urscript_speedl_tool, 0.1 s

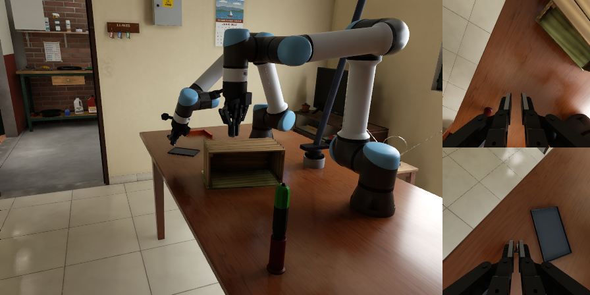R -218 454 1468, -31 84 44, 49 -26 83, 6. L 46 260 983, 1 100 0, 63 -1 78, 14. Camera 561, 1 31 95, 100 -2 0

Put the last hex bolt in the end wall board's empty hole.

speedl(in_tool([-0.095, -0.129, -0.165, 0.04, -0.53, -0.46]), a=5) # right
rq_move(255) # right
speedl(in_tool([0.000, 0.000, 0.000, 0.00, 0.00, 0.00]), a=5) # left
rq_move(213) # left
